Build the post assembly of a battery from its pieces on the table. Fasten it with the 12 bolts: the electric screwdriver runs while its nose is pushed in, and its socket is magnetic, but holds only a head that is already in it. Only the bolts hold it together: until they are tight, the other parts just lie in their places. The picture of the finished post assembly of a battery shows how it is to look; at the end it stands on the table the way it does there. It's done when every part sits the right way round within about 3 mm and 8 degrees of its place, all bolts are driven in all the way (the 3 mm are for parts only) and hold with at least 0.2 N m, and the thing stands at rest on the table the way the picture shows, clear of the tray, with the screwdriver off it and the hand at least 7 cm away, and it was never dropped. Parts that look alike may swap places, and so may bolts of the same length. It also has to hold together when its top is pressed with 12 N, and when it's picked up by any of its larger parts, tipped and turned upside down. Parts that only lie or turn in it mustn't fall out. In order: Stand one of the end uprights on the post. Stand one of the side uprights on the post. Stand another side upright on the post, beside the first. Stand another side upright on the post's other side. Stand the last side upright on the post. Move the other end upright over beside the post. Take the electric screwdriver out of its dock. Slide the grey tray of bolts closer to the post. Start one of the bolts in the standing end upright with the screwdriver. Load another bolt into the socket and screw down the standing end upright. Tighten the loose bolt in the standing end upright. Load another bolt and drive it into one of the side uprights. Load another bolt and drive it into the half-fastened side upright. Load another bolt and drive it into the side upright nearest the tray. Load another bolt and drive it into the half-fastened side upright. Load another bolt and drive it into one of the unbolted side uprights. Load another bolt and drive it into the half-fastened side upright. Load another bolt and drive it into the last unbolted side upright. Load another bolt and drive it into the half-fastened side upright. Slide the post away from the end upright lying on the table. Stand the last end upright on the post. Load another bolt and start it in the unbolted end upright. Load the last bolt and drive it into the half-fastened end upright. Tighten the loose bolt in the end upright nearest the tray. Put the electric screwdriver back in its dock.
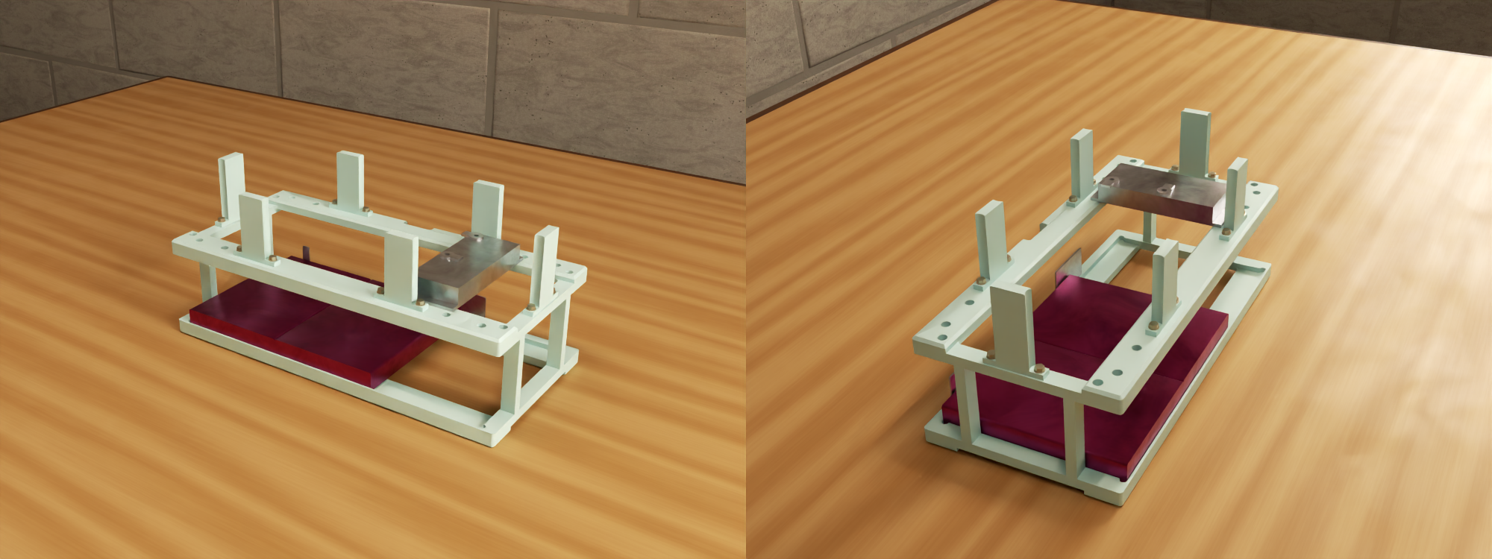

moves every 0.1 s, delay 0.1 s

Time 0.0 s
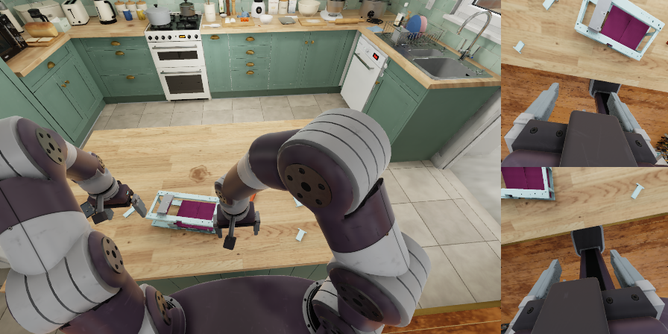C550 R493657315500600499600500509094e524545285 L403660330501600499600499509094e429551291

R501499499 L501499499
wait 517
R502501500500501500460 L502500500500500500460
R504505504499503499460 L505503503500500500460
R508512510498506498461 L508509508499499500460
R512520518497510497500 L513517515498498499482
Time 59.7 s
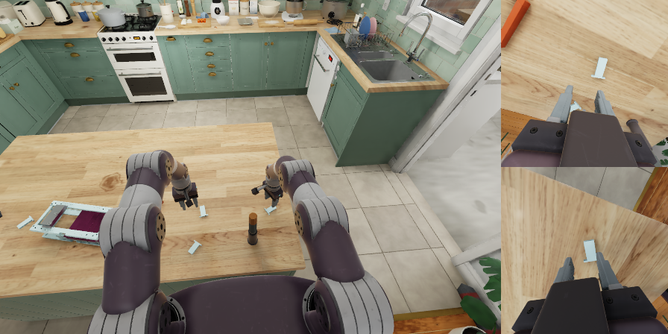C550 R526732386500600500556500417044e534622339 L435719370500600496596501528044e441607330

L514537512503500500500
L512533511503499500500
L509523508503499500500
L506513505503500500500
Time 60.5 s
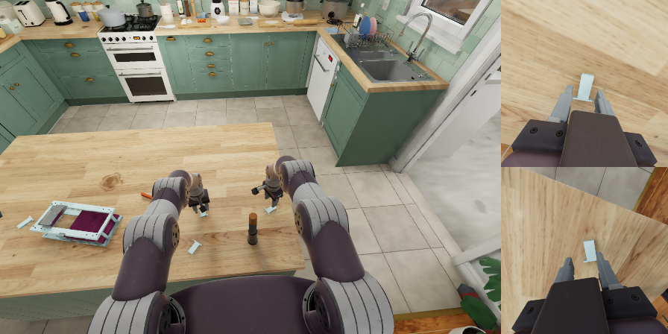C550 R526732386500600500556500417044e534622339 L442739378500600499596500529044e446631330

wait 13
L500499499500500500497
L501501498
L501503497
L501504497500500500497
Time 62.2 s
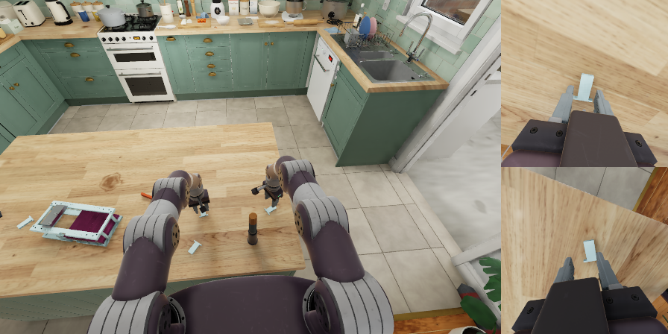C550 R526732386500600500556499417044e534622339 L442739377500600499596500529041e446631330

L501504498
L501504499
L501504499
L501503498
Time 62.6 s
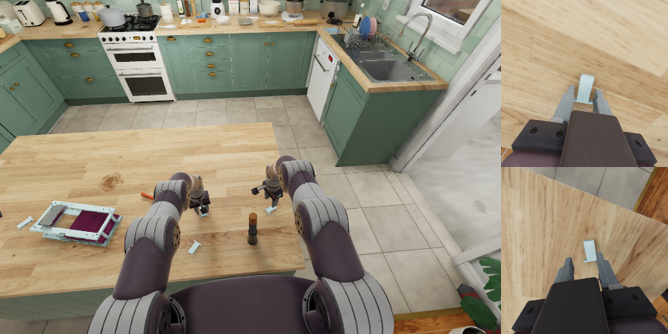C550 R526732386500600500556500417044e534622339 L442742377500600499596500529038e446633330

L500502499
L500501499501500500503
L500501499
L500501499500500500497
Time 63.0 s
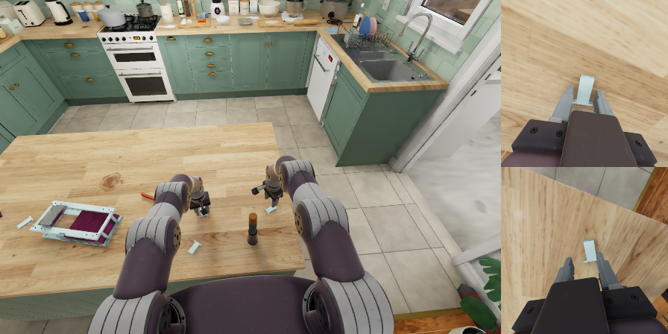C550 R526732386500600500556499417044e534622339 L442743377500600500596500529041e446635329

hold
L500500499
hold
L500500498
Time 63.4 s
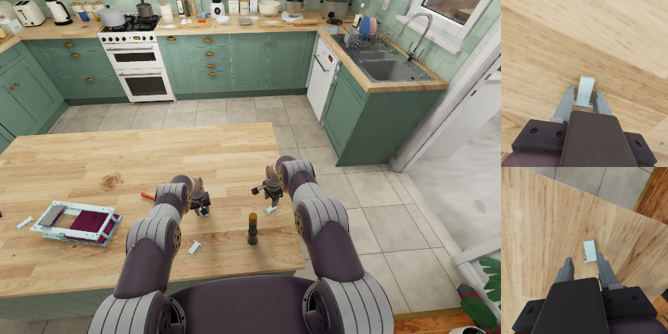C550 R526732386500600500556500417044e534622339 L442744377500600499596500529038e446636329

L501500498
L501501498500500500503
hold
L500499499
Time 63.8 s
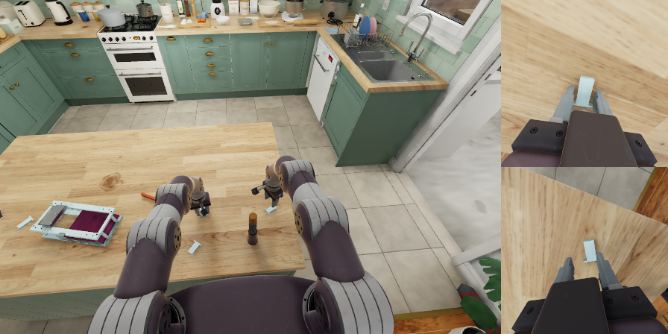C550 R526732386500600500556500417044e534622340 L443744377500600499596500529040e446637329

L500499499500500500497
hold
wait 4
L500499498500500500503
L500499498500500500497
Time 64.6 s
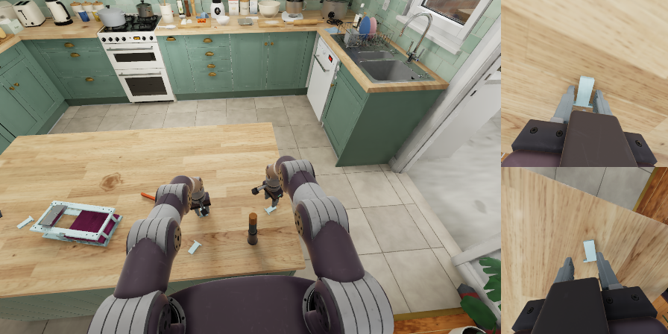C550 R526732386500600500556500417044e534622339 L442744377500600499596500529037e446637329

hold
L500499499501500500497
hold
L500499499500500500497
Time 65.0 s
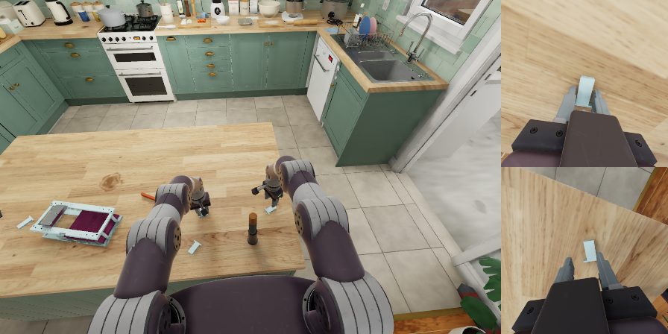C550 R526732386500600500556500417044e534622339 L442744377500600500596500529032e446636329

hold
L500499499500500500497
hold
L500499499500500500497
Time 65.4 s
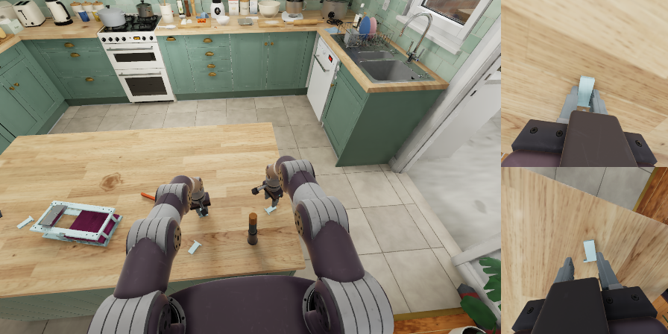C550 R526732386500600500556500417044e534622339 L442744377500600499596500529026e446637329

hold
L500499499500500500497
hold
L500499498500500500497
L501499498500500500497
L501499499500500500497
L500499499500500500497
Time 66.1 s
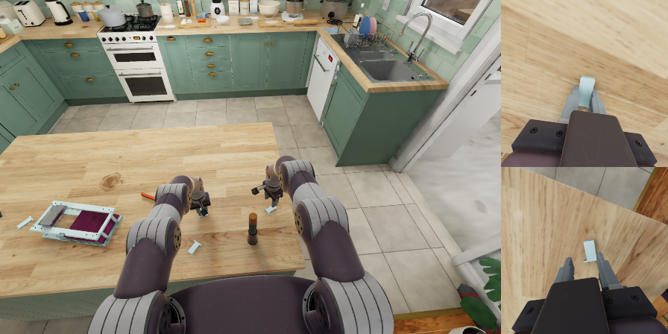C550 R526732386500600500556499417044e534622339 L443744377500600499596500529023e446637329

L500499499500500500497
L500499498500500500497
L500499498501500500497
L500499499500500500497
L500499499500500500497
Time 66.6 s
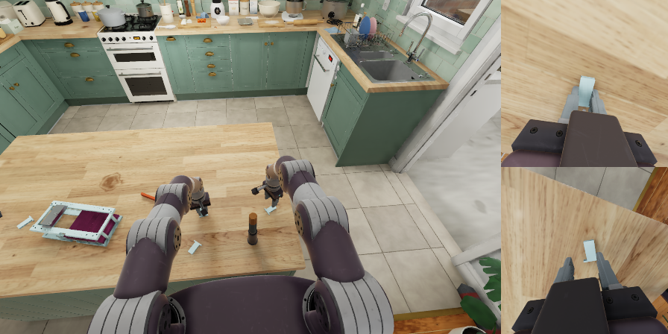C550 R526732386500600500556499417044e534622339 L442744377500600500596500529023e446636329

L500499499500500500497
L500499499500500500497
L500499499500500500497
L500499498500500500497
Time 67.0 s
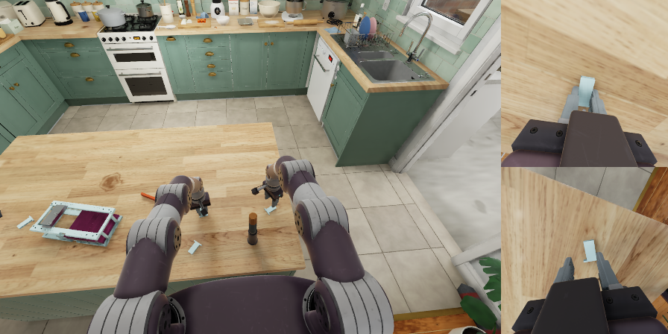C550 R526732386500600500556500417044e534622339 L442744377500600499596500529023e446637329

L500499498501500500497
L500499499500500500497
L501499499500500500497
L501499499500500500497
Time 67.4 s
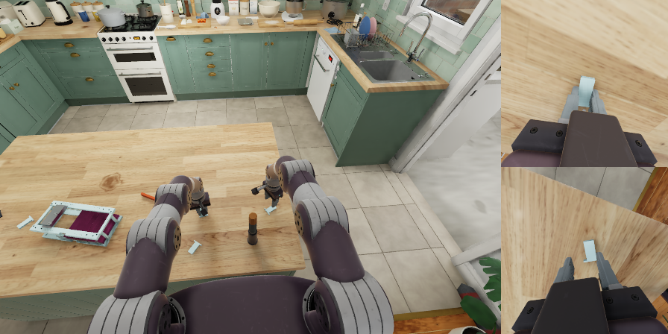C550 R526732386500600500556500417044e534622340 L442744377500600499596500529023e446637329

L500499499500500500497
hold
L500499499500500500497
L500499498500500500497
L500499498501500500497
L500499499500500500497
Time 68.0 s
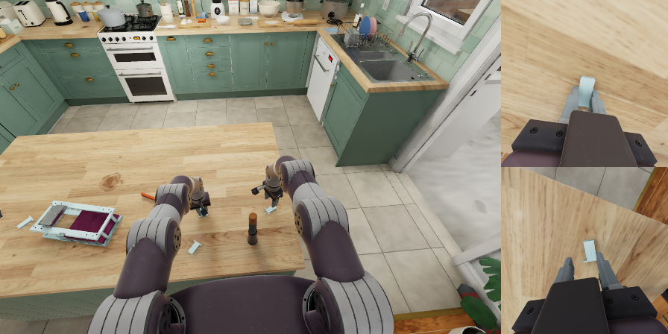C550 R526732386500600500556499417044e534622339 L442744377500600499596500529023e446637329

L500499499500500500497
L500499499500500500497
L500499499500500500497
L500499499500500500497
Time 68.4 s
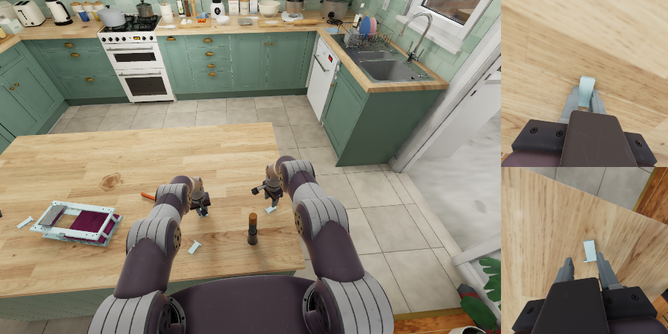C550 R526732386500600500556500417044e534622339 L442744377500600499596500529023e446637329

L500499499500500500497
L501499498500500500497
L501499498501500500497
L500499499501500500497
L500499499500500500497
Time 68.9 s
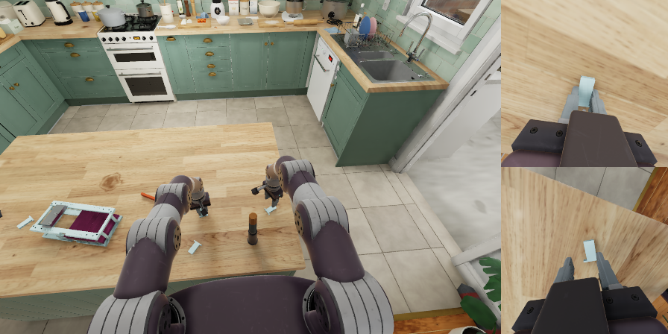C550 R526732386500600500556499417044e534622339 L443744377500600500596500529023e446636329

L500497499500499500497
L501492498500497500497
L503489497500491500497
L506490495499479500500
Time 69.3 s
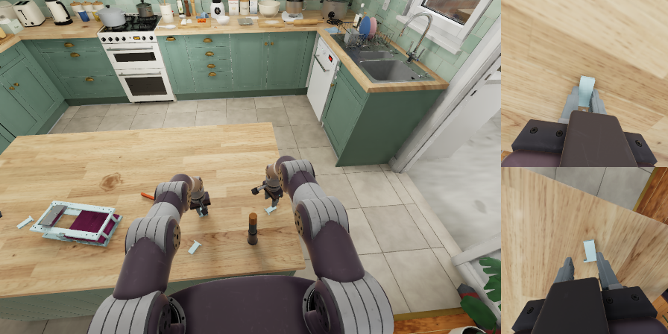C550 R526732386500600500556499417044e534622339 L443742377500600500595500533023e447635329

L509492493498468500500
L512493492498462501497
L513494492499460501497
L513495491500459501497
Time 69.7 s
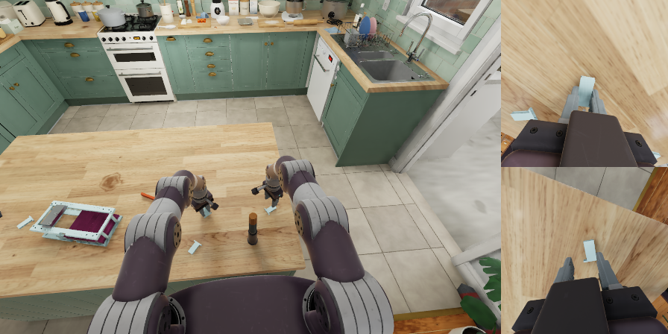C550 R526732386500600500556499417044e534622339 L447740374500600498568502573023e449629330

L514497491500459501497
L514499491500458500497
L514499491500458500497
L514498492500459501497
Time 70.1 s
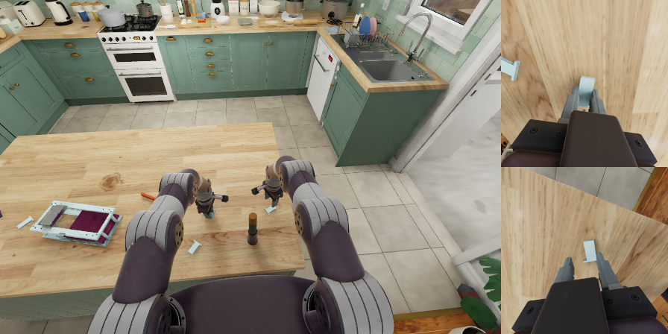C550 R526732386500600500556499417044e534622339 L453739371500600498512502599023e452626330

L513500492500459501497
L513503491501459500497
L512504492501460500497
L511505493501463500497
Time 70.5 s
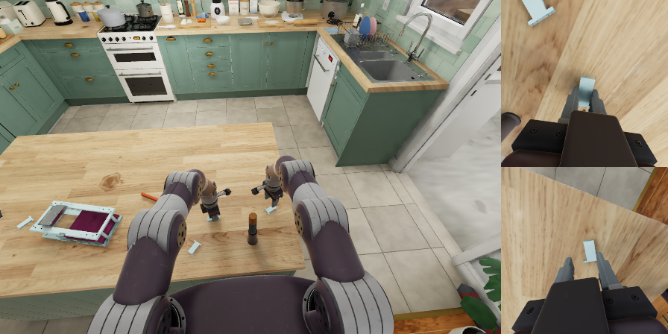C550 R526732386500600500556499417044e534622339 L459740368500600498452501588023e456624330

L509507494501470500497
L505508496501482500497
L502507498501493500497
L500504499500499500497
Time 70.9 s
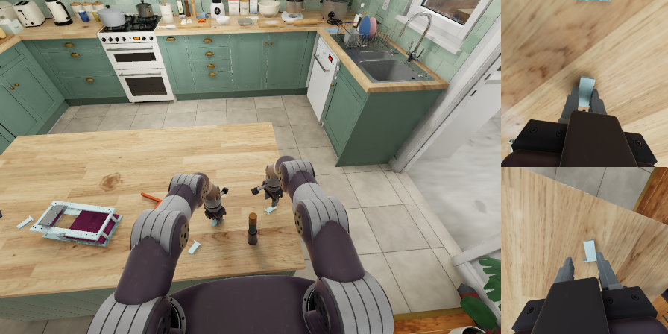C550 R526732386500600500556500417044e534622339 L462743366500600499423500564023e459626330

L500501499500500500500
hold
hold
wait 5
L500499499500500500521
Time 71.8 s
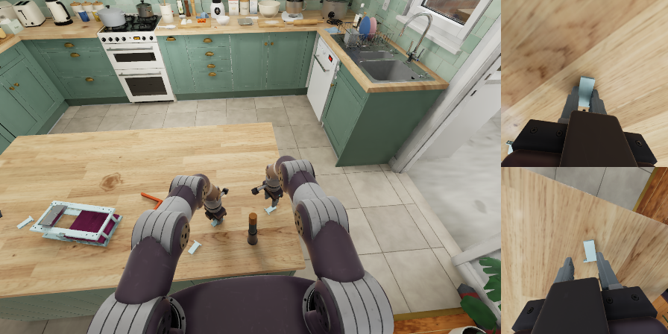C550 R526732386500600500556500417044e534622339 L462744366500600499423500564023e459627329

hold
hold
L500495499
L500490499
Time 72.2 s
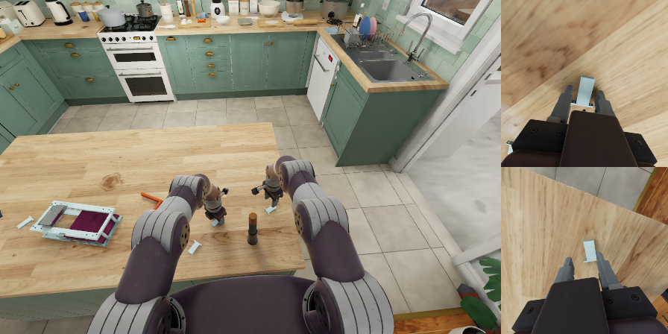C550 R526732386500600500556500417044e534622339 L462744366500600499423500564044e459628329

L501487498499500494500
L502487496498500487500
L502488496499500482500
L502489497501500478500
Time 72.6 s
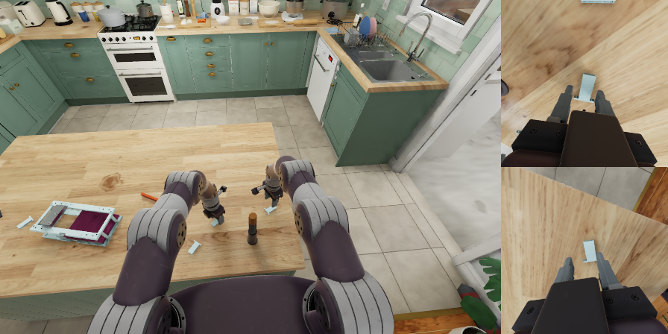C550 R526732386500600500556500417044e534622339 L462740366509600498423508564044e456623330

L503489499505499477500
L503490499508498478500
L501492498511497480500
L498494497514495483500
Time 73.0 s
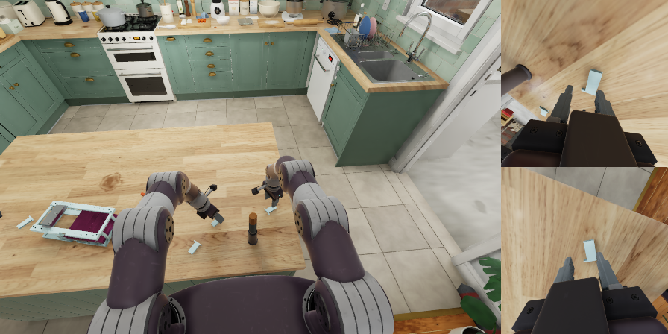C550 R526732386500600500556499417044e534622339 L464735365542590506429529564044e442623326

L496497497517493488500
L494499497520492493500
L493501497520494500500
L493504498519496507500
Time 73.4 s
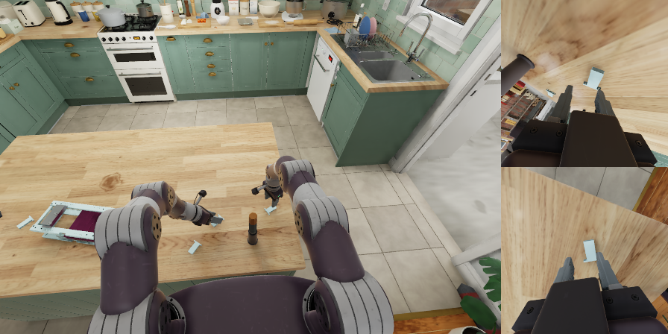C550 R527732386500600500556499417044e534622339 L463734365553579530428525564044e438625320

L495505498514497510500
L497503498508498508500
L499501499504499505500
hold
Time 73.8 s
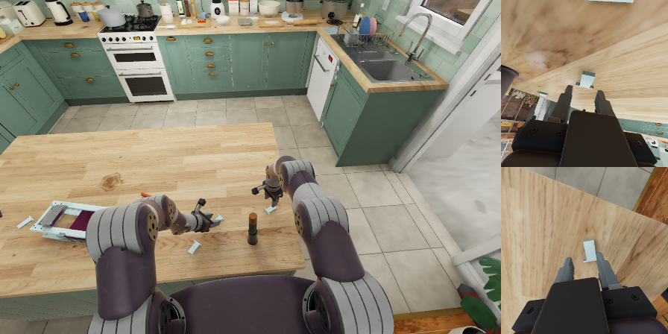C550 R526732386500600500556499417044e534622340 L460736364542576549423502564044e440627311

hold
L500499499
hold
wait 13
L500499499500500500497
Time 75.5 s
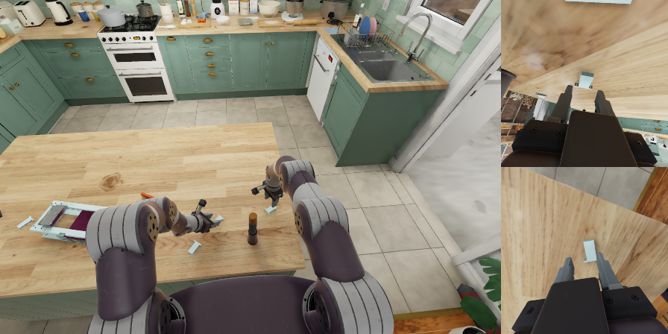C550 R526732386500600500556499417044e534622340 L460736364541577549423500564044e441627311

L500501498
L499502498501500500497
L499503498
L500504497
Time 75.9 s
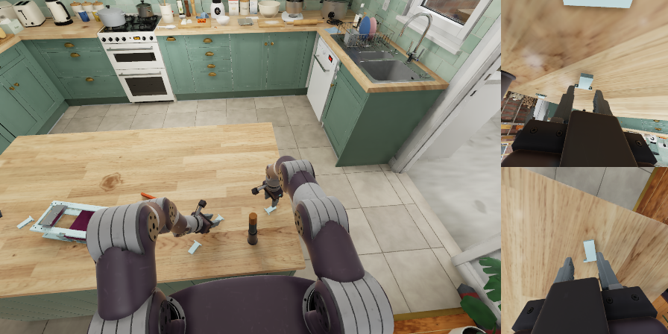C550 R526732386500600500556500417044e534622340 L460737364541576550423500564038e440628311

L500504498
L500503499
L500503499
L500503499500500500503
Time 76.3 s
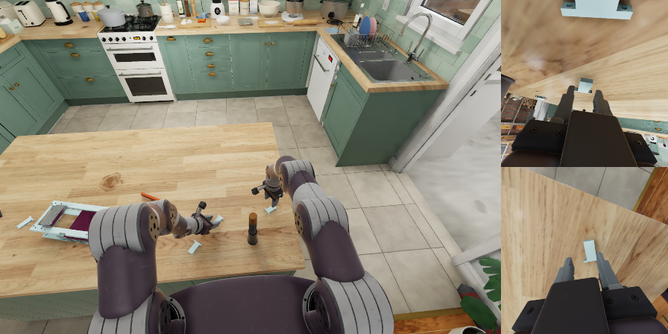C550 R526732386500600500556500417044e534622340 L460739364541576550423500564038e440630311

L500503499
L500503499500500500497
L500503499
hold
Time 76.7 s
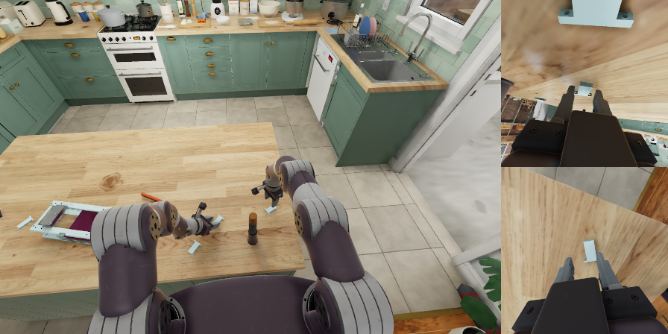C550 R526732386500600500556500417044e534622340 L459741364541576550423500564037e440632311

L501501499
L501501499
hold
L500500499500500500503
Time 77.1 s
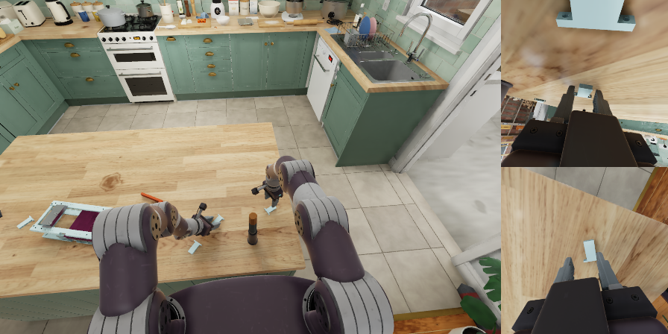C550 R526732386500600500556500417044e534622340 L460742364541576550423500564037e440633311

L500501499
L500501499500500500497
L500499499500500500496
hold
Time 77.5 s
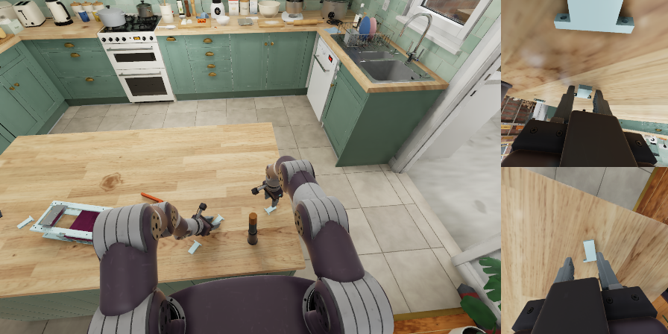C550 R526732386500600500556499417044e534622340 L459742364541576550423500564036e440633311

hold
hold
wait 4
L501499499500500500497
hold
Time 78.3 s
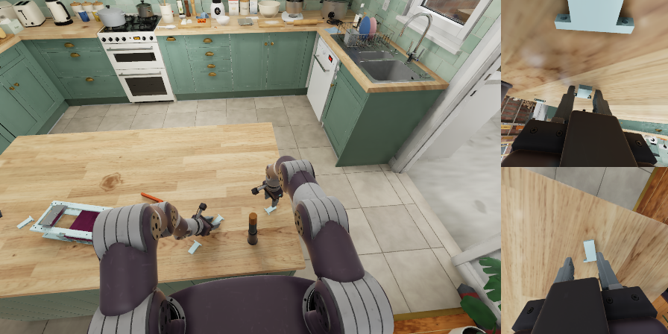C550 R526732386500600500556499417044e534622340 L459742364541576550423500564035e440633311

L500499499500500500497
L500499499
L500499499501500500497
hold
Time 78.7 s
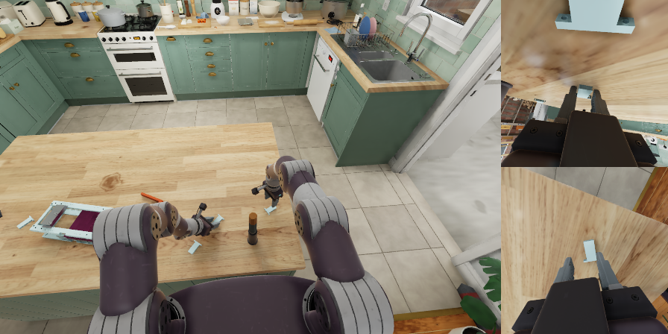C550 R526732386500600500556499417044e534622340 L460742364541576550423500564027e440633311

L500499499500500500497
hold
L500499500500500500497
hold
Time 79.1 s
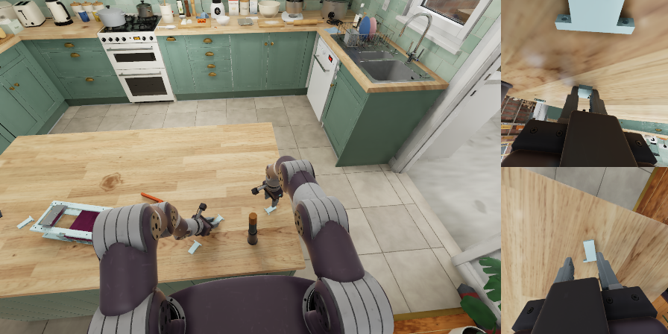C550 R526732386500600500556500417044e534622340 L459742364541576550423500564023e440633311

L501499499500500500497
hold
L500499499500500500497
L500499499500500500497
L500499499500500500497
L500499499500500500497
L500499499500500500497
L501499499500500500497
L501499499500500500497
L500499499500500500497
